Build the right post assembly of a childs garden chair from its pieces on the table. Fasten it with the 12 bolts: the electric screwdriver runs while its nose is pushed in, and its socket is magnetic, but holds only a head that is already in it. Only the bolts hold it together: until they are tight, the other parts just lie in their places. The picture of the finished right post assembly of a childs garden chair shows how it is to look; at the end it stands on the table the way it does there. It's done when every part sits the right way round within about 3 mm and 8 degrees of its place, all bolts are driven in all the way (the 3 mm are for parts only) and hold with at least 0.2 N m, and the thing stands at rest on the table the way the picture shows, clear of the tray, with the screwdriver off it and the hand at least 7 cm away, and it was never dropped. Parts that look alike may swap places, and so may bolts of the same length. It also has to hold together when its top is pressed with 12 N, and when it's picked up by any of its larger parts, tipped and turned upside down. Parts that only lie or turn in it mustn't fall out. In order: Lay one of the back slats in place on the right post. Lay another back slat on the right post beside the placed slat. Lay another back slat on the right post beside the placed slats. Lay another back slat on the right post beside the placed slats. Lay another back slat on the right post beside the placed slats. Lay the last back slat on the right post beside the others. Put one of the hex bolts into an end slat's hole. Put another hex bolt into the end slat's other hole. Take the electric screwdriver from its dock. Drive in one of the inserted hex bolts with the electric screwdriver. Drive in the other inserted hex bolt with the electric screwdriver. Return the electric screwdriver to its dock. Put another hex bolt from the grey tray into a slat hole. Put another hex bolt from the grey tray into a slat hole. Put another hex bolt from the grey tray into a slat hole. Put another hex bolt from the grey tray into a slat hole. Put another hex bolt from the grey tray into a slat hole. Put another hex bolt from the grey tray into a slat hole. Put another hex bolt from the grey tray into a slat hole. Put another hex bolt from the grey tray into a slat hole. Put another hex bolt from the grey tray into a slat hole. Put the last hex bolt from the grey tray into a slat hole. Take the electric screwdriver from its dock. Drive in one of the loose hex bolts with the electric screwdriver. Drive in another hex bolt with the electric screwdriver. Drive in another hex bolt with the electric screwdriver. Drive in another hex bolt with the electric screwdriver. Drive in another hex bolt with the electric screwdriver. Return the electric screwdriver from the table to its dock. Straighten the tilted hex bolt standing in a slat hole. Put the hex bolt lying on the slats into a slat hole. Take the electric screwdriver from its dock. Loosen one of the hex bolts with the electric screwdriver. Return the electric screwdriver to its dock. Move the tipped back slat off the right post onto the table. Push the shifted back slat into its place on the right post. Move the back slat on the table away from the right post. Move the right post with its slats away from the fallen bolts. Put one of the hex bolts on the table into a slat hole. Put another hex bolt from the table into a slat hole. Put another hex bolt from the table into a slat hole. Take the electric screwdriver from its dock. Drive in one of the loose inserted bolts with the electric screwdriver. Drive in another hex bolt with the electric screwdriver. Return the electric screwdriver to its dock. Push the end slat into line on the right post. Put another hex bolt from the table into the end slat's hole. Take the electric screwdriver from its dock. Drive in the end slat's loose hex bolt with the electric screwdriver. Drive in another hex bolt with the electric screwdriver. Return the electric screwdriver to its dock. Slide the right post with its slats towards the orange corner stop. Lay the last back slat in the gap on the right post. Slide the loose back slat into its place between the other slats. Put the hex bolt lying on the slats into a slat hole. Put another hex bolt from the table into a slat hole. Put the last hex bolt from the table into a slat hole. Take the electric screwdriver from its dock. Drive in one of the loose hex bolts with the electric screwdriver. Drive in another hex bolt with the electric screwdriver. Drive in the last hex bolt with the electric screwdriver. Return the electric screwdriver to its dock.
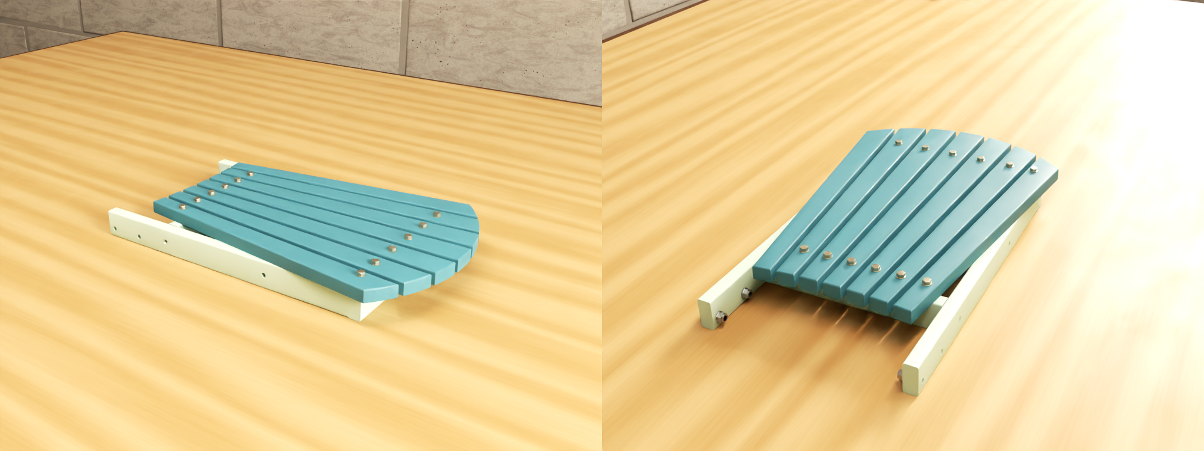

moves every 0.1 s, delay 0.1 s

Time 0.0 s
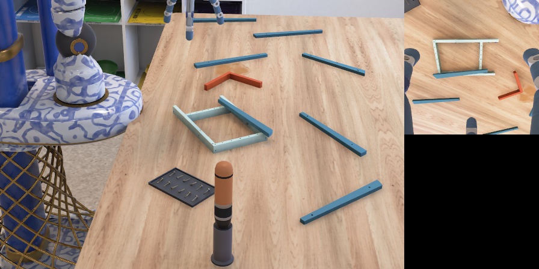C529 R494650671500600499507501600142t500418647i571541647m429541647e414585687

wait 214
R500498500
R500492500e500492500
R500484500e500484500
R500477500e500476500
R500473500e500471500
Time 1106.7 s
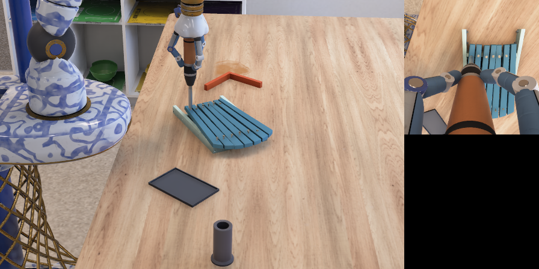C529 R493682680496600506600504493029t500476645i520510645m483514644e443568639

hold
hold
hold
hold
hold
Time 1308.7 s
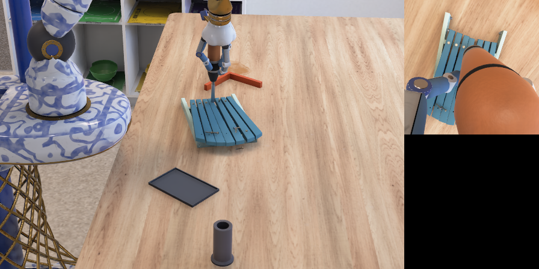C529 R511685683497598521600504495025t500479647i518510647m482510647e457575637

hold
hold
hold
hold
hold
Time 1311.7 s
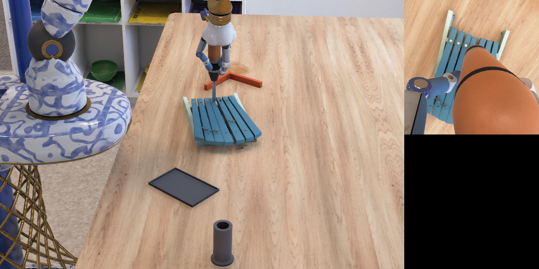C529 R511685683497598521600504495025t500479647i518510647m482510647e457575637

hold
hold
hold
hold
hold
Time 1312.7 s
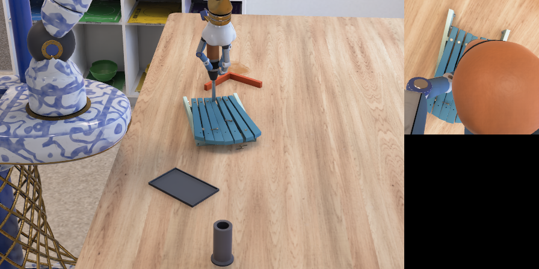C529 R511685683497598521600504495025t500479647i518510647m482510647e457575637

hold
hold
hold
hold
hold
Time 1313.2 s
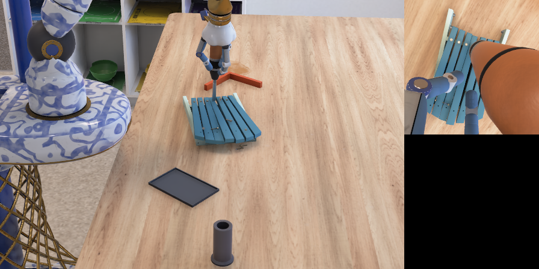C529 R511685683497598521600504495025t500479647i518510647m482510647e457575637

hold
hold
hold
hold
hold
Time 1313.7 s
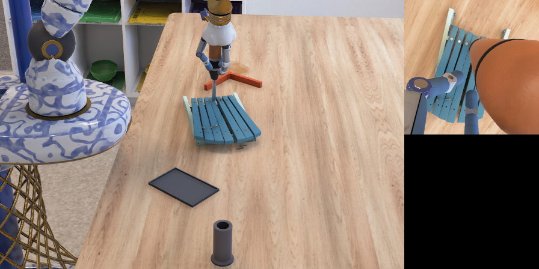C529 R511685683497598521600504495025t500479647i518510647m482510647e457575637

hold
hold
hold
hold
hold
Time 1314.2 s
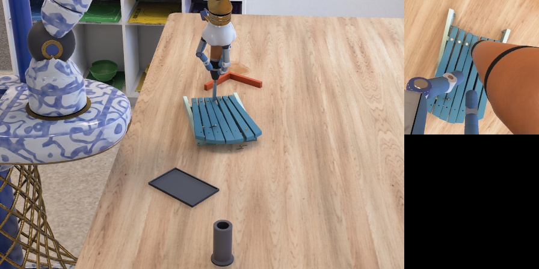C529 R511685683497598521600504495025t500479647i518510647m482510647e457575637

hold
hold
hold
hold
hold
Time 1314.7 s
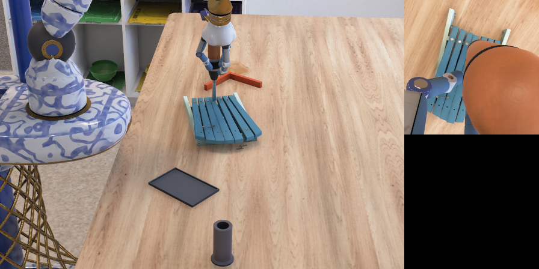C529 R511685683497598521600504495025t500479647i518511647m482510647e457575637

hold
hold
hold
hold
hold
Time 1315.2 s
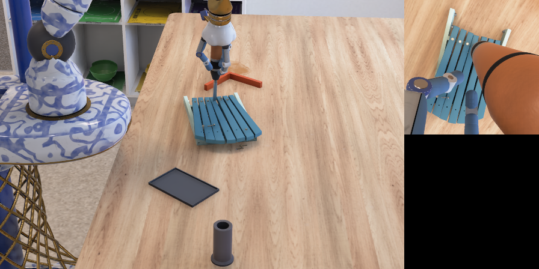C529 R511685683497598521600504495025t500479647i518510647m482510647e457575637

hold
hold
hold
hold
hold
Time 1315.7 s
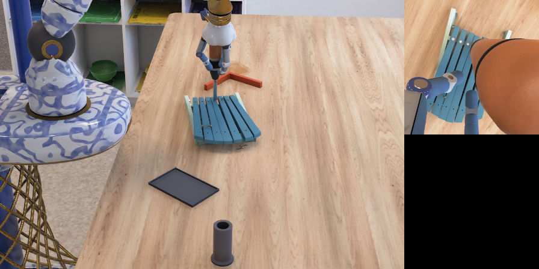C529 R511685683497598521600504495025t500479647i518510647m482510647e457575637

hold
hold
hold
hold
hold
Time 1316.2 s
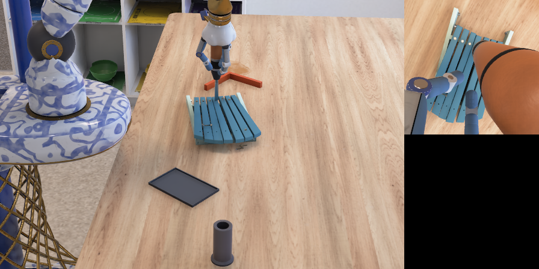C529 R511685683497598521600504495025t500479647i518510647m482510647e457575637

hold
hold
hold
hold
hold
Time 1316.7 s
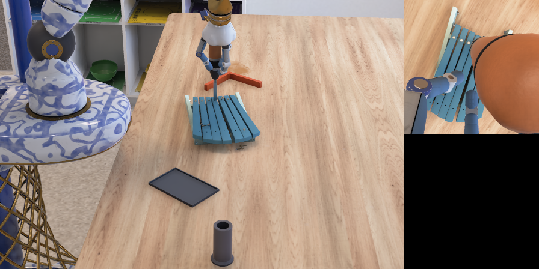C529 R511685683497598521600504495025t500479647i518510647m482510647e457575637

hold
hold
hold
hold
hold
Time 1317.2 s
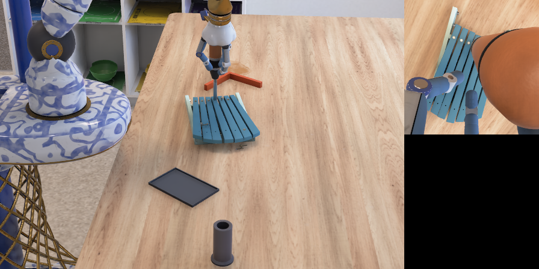C529 R511685683497598521600504495025t500479647i518510647m482510647e457575637

hold
hold
hold
hold
hold
